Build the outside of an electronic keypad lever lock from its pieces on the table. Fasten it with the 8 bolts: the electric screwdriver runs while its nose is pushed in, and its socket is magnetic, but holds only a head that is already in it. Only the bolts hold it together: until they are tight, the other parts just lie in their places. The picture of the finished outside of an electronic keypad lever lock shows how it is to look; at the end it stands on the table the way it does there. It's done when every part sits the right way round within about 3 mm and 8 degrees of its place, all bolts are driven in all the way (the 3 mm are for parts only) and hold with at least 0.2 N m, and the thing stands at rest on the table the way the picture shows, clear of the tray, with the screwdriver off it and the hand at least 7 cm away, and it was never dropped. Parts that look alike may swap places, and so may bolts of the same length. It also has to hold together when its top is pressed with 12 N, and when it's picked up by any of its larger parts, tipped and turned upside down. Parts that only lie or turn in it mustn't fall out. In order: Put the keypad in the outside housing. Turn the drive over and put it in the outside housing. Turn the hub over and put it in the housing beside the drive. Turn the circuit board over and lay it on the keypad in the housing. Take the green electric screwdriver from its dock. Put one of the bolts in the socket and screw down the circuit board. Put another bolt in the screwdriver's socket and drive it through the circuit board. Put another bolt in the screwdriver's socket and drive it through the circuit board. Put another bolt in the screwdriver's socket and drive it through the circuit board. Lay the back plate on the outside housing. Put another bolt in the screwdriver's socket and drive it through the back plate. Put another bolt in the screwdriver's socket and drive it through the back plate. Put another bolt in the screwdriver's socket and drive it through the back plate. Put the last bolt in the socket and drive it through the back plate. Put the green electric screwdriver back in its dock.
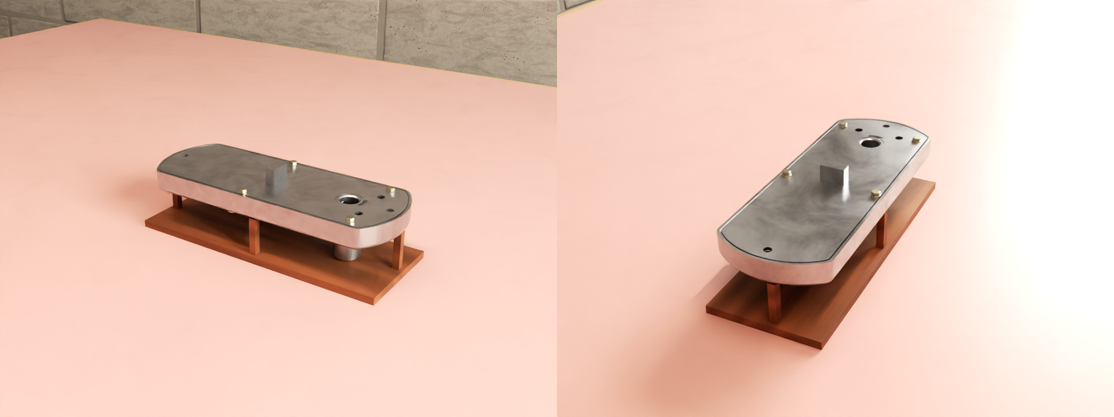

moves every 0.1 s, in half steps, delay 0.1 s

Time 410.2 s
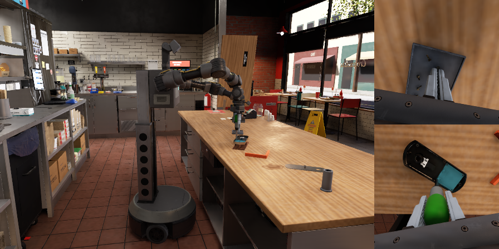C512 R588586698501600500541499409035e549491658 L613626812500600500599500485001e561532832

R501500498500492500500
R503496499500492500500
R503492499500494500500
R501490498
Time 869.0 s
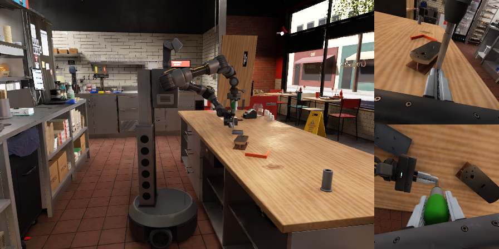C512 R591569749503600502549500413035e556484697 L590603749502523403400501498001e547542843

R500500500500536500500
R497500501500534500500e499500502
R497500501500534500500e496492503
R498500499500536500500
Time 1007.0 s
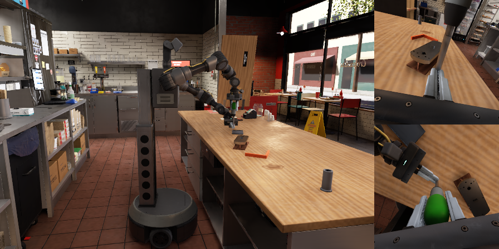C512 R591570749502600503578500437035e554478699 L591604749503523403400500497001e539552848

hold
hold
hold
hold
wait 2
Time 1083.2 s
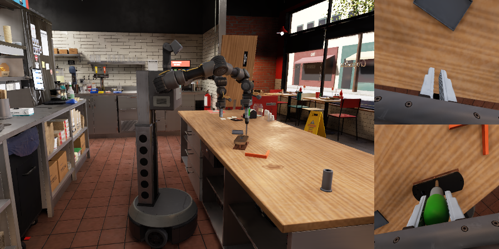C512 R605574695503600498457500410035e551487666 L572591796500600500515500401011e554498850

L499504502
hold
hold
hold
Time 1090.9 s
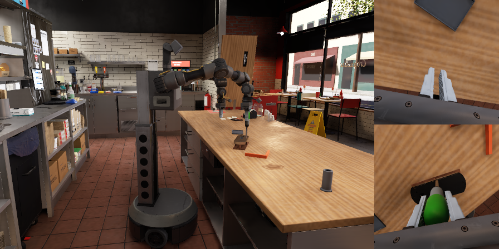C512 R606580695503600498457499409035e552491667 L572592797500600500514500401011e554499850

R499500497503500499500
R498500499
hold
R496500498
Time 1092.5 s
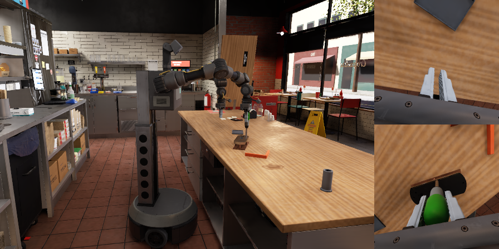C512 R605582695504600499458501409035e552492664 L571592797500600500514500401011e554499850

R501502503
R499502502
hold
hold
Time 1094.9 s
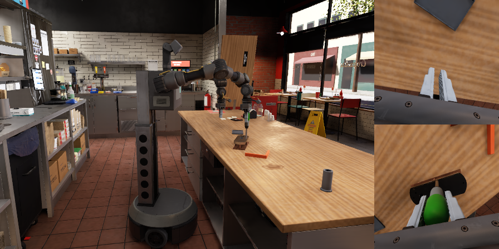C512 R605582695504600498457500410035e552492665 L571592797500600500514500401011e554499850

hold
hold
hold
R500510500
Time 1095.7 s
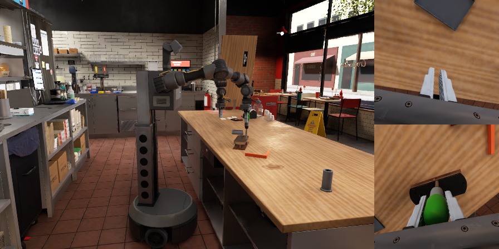C512 R605583695504600498457500410035e552493665 L571592797500600500514500401011e554499850

R500512500
hold
hold
hold
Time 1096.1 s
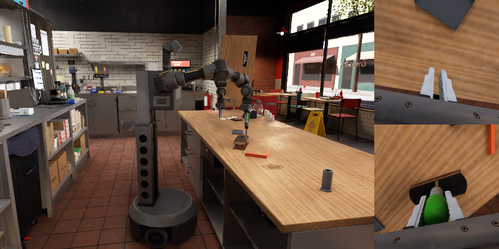C512 R605583695504600498457500410035e552493665 L571592797500600500514500401011e554499850

hold
hold
hold
R500512500
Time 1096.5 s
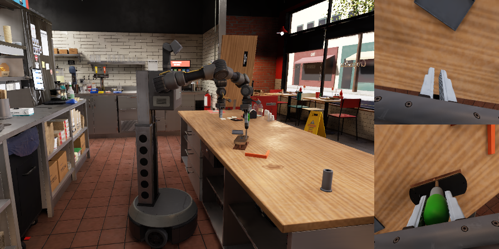C512 R605583695504600498457500410035e552493665 L571592797500600500514500401011e554499850

hold
hold
R500510500
hold
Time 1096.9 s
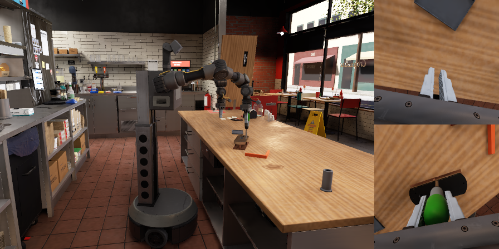C512 R605583695504600498457500410035e552493665 L571592797501600500514500401011e554499850

R500512500
hold
hold
R500510500
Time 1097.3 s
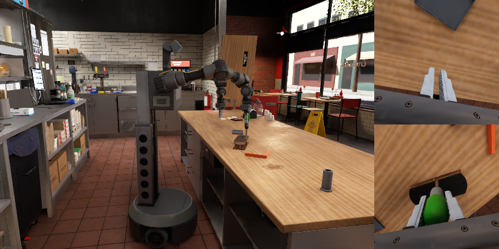C512 R605583695504600498457500410035e552493665 L571592797500600500514500401011e554499850

hold
R500512500
hold
hold
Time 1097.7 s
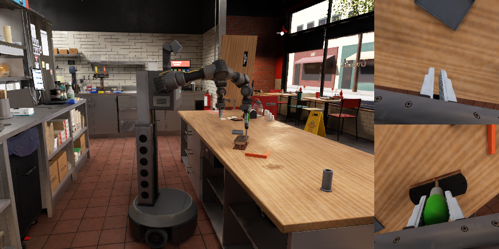C512 R605583695504600498457500410035e552493665 L571592797500600500514500401011e554499850

hold
hold
hold
hold
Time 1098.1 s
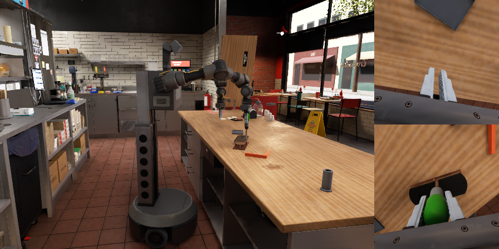C512 R605584695504600498457500410035e552493665 L571592797500600500514500401011e554499850

hold
hold
hold
hold
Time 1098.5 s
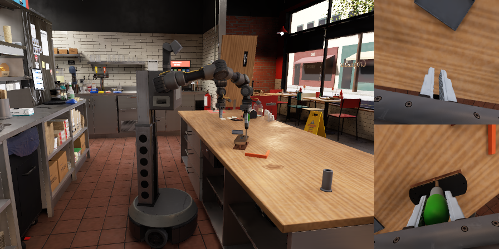C512 R605584695504600498458500409035e552493665 L571592797500600500514500401011e554499850

hold
Re513572480
hold
hold
hold
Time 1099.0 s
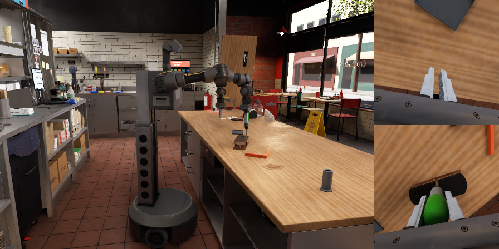C512 R605583695504600497458499409035e554501664 L571592797501600500514500401011e554498850

hold
hold
hold
hold
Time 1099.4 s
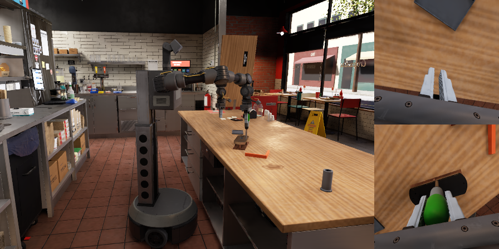C512 R605583695504600498457500410035e554502662 L571592797501600500514500401011e554499850

hold
hold
R500508500500498500500
R500506500500496500500
R500500500502494501500e497488501
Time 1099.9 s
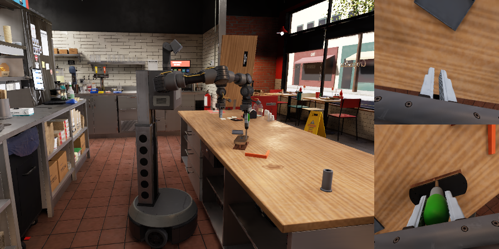C512 R605583695504600498458500409035e554502663 L571592797500600500514500401011e554499850

R500494500502492501500
R500492500
R499490502500496500500e498482504
R500488500
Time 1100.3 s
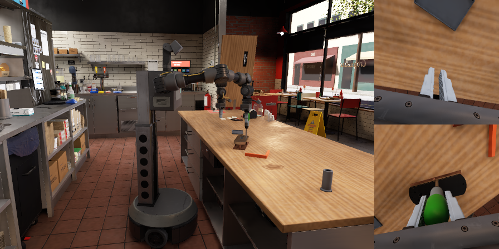C512 R605582695504600499462500408035e553499663 L571592797500600500514500401011e554499850

Re497478505
R497492501
hold
hold
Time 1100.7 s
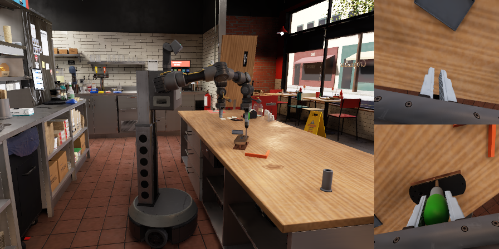C512 R605581695503600499462500407035e553496663 L571592797500600500514500401011e554499850

hold
hold
hold
hold
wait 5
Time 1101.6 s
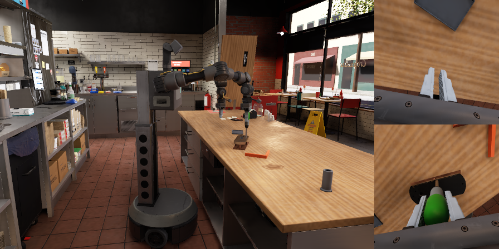C512 R605581695504600499462500407035e553496663 L572592797500600500514500401011e554499850

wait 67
R500496500
R500490500
R498482499
R492470493e493472492
R482462483
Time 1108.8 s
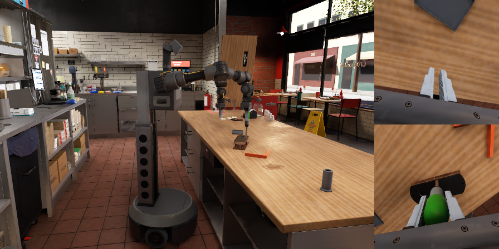C512 R605579695504600499462500407035e553495663 L572592797500600500514500401011e554499850

R466458470e480454453
R452460455
R438464443
R428470435e463452409
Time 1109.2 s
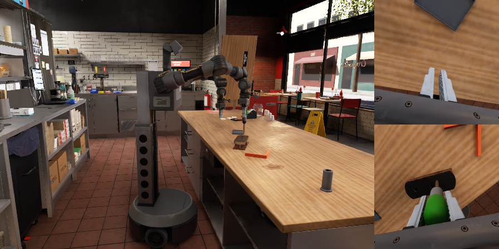C512 R598571688504600499462500407035e549487654 L572592797500600500514500401011e554499850

R423476433
R422478430
R423480433e451478414
R426478432
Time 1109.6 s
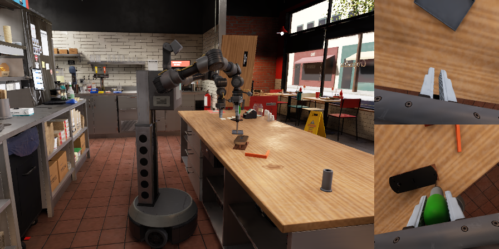C512 R584567675504600499462501407035e541480636 L571592797500600500514500401011e554499850

R424478431
R424478431
R424480431
R427482433e436488430
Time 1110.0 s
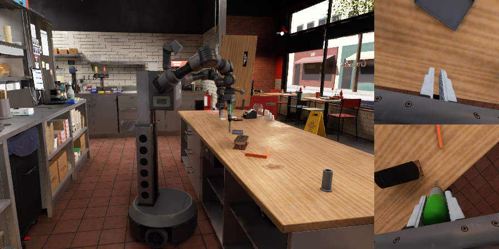C512 R569563662504600499462501407035e530476619 L571592797500600500514500401011e554499850

R434492441
R443500450
R457512465
R473516478
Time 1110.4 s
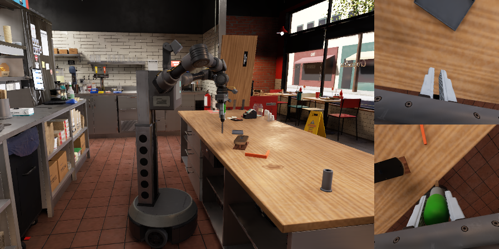C512 R556562650504600499462501407035e518475606 L571592797500600500514500401011e554499850

R487516491
R495510497
R500506500
R500504500
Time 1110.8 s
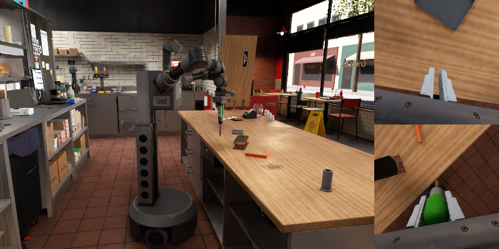C512 R554565648503600499462500407035e516478603 L572592797500600500514500401011e554499850

hold
hold
hold
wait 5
R498498499 L501500498 B500500497
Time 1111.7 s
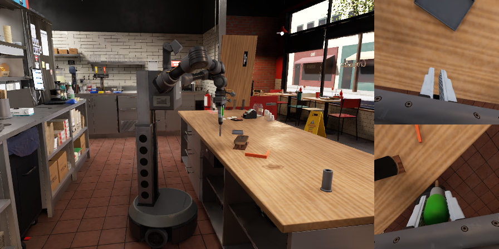C512 R554566648504600499462500407035e516478603 L572592797500600500514500401011e554499850

R494498494500502500500 L504500493 B500500491
R487498486500504500500 L507500483500504500500 B500500482
R479498477500506500500 L511498472500506500500 B500500473
R472498471500508500500 L513498464500508500500 B500500464
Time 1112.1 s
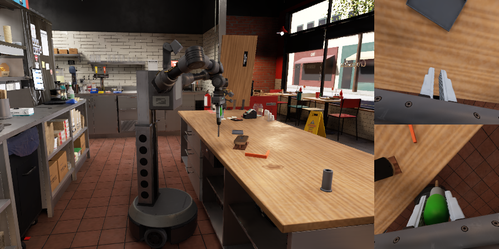C512 R549566644503600499458500409035e512479600 L575592791500600499510499400011e557499846

R471498470500508500500 L514498462500508500500 B500500457
R472498473500508500500 L511498463500508500500 B500500449
R471498477500508500500 L509500466500508500500 B500500443
R469498481500508500500 L507500467500508500500 B500500436
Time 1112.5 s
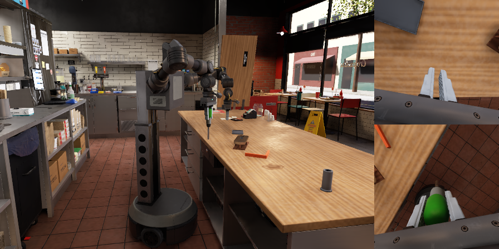C512 R530566627503600498442500419035e489480590 L582592767500600499491499400011e572499826

R471498482500508500500 L504500468500508500500 B500500430
R474498486500506500500e472500494 L501498469500506500500 B500500426
R474498488500504500500 L501498473500506500500e502494471 B500500421
R479498493500504500500 L501498478 B500500418
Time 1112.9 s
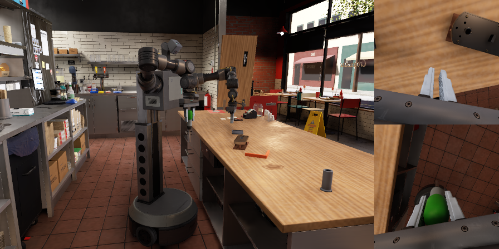C512 R501566610503600497423500436035e453481583 L586592733499600500467500406011e588499794

R480498496500504500500 L498498483498504499500 B500500415
R483498498499504502500 L496500486 B500500414
R488496498 L499500490500504500500 B500500413
R493496501500502500500 L498500495 B500500412
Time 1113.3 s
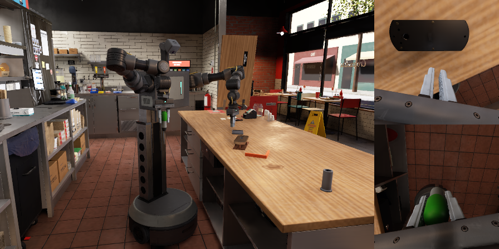C512 R465566601501600497409500459035e412482587 L580592697499600499443499418011e597498755

L498500499 B500500414
B500500416
R506498501 L502498505498498499500 B500500419
R512498500500498500500 L506500510 B500500422
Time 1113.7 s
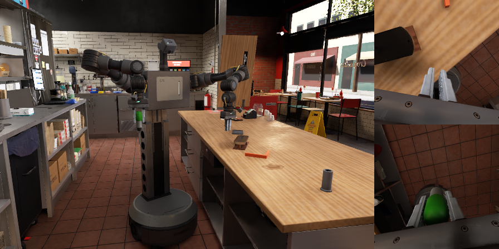C512 R431566602501600497401500483035e375482602 L566592666499600500424499435011e597498718

R516496500500496500500 L510500515500496500500 B500500427
R520496497500496500500 L514500517500496500500 B500500433
R523498496500494500500 L514500519500494500500 B500500439
R526498494499494502500 L518500521500494500500 B500500445
